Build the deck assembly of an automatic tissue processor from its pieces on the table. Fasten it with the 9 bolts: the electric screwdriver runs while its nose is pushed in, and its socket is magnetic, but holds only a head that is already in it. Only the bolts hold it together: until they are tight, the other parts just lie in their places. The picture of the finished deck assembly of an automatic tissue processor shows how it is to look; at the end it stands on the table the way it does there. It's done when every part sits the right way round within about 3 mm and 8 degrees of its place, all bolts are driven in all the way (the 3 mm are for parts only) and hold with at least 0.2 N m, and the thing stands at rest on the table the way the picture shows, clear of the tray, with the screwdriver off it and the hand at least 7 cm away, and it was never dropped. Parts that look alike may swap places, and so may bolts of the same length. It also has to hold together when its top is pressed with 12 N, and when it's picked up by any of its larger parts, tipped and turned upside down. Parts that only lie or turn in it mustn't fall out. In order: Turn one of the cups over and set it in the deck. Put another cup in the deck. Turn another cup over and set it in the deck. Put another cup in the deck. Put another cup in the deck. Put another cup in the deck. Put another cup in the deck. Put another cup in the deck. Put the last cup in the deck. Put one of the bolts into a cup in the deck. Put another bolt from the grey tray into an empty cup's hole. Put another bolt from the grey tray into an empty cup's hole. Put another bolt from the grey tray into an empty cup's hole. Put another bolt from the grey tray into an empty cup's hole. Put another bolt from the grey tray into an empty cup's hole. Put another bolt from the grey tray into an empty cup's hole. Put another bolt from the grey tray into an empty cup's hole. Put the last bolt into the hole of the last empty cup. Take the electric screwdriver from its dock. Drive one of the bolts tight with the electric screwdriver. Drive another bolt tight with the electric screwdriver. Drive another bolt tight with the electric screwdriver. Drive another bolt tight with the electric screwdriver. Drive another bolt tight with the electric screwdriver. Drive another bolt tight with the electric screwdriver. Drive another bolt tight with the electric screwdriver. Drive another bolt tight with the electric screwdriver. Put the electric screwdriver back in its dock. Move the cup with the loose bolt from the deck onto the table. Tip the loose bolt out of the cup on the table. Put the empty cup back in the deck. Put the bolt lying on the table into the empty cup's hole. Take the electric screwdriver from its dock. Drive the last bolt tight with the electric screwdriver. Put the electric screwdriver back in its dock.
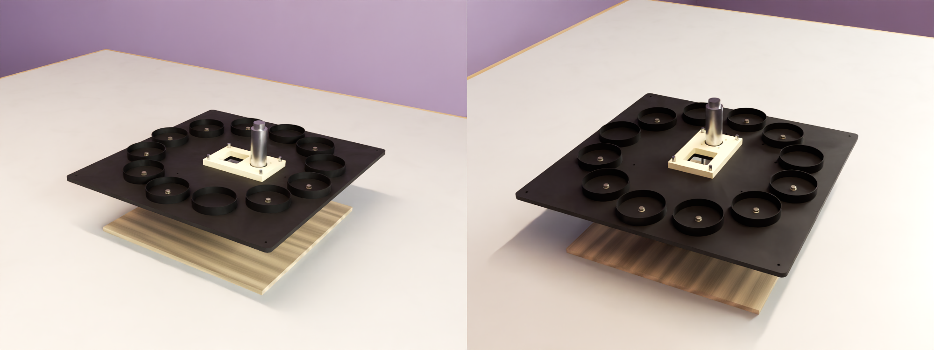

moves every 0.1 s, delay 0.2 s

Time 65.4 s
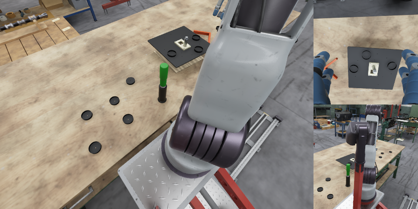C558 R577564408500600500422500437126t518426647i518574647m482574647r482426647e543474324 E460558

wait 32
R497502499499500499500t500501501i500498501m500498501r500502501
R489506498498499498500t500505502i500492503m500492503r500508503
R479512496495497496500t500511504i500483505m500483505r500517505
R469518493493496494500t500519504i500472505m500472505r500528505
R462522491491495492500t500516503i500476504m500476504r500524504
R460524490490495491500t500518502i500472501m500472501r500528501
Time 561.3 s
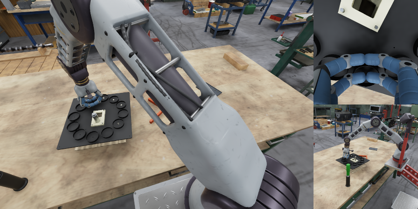C548 R415631371496600505419500442000t519493629i518505629m482508631r482492631e474512317 E484548

Rm500497498
Rt500499501i500502501m500499499r500501499
Rt500497501i500505501m500502499r500498499
Rt500496501i500506501m500503499r500497499
Rm500503500r500497500
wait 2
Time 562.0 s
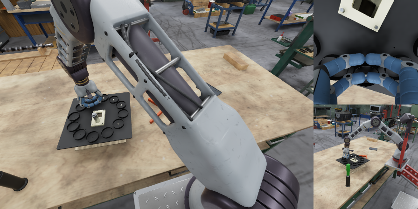C548 R415631371496600505419500442002t519491630i518508630m482509630r482491630e474512317 E484548

R500498500
R500496500
R500494500
R500495500
R500497500
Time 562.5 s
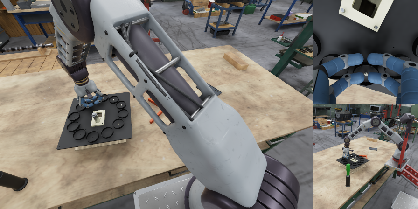C548 R415630371496600505419500442006t519489630i518511630m482511630r482489630e474512317 E484548

hold
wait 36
R502498500
R505493501500502500500
R511489502500505500500
R520491503499509499500
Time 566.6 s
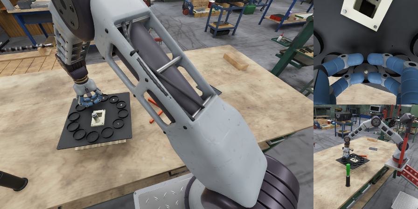C548 R416629371496600505419500442006t519489630i518511630m482511630r482489630e475511317 E484548

R528494504499512499500
R533496506499514499500
R536496507499516499500
R539497508499518499500
R542497509499519499500
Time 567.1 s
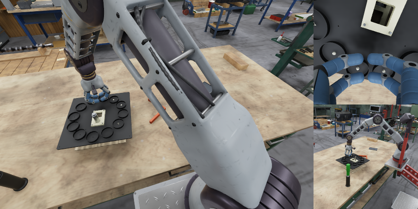C548 R427625373497600505410500457006t519489630i518511630m482511630r482489630e482505317 E484548

R544497509498519499500
R545497509498519499500
R545497510498519499500
R544498510498519499500
R544498510498520499500
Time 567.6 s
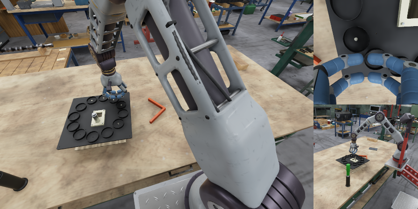C548 R450623377500600503401500490006t519489630i518511630m482511630r482489630e493498319 E484548

R545497510499520499500
R547498511499520499500
R547498511498519500500
R546499512498519500500
R546500512498520500500
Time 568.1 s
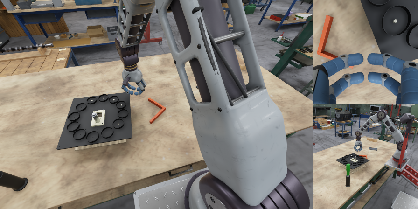C548 R474622382501600500404501526006t519489630i518511630m482511630r482489630e505494322 E484548

R546500512498520500500
R547500512498519500500
R546499511499519500500
R546500511499520500500
R545501512499520500500
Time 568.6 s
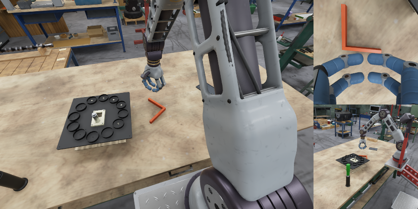C548 R499622388499600495419502559006t519489630i518511630m482511630r482489630e519493326 E484548

R546503513498519500500
R547504512499519501500
R547507511499519501500
R546509511499519501500
R545512512499519501500
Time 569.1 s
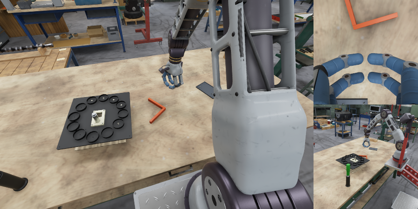C548 R524623394496600494445503584006t519489630i518511630m482511630r482489630e533494330 E484548

R544514511499519501500
R544517511499519501500t500501500i500499500m500499500r500501500
R545519511500518501500
R545520511500518501500
R544521511500518501500
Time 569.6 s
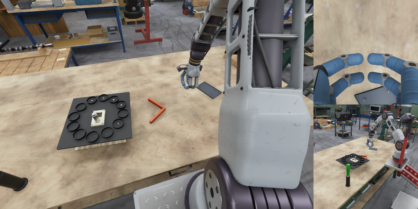C548 R548629399491599494478504597005t519489630i518511630m482511630r482489630e547501337 E484548

R543522511500517501500
R542521510500517501500
R542521510500517501500
R543522510500517501500
R539520509500515501500
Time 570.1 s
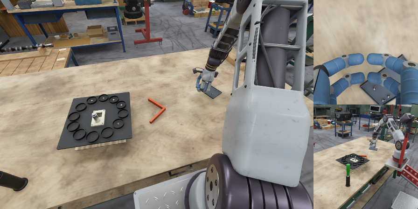C548 R571640405487599497510505599004t519490630i518510630m482510630r482490630e562511343 E484548

R529515507500512500500
R517509505500507500500
R508504502501503500500
hold
hold
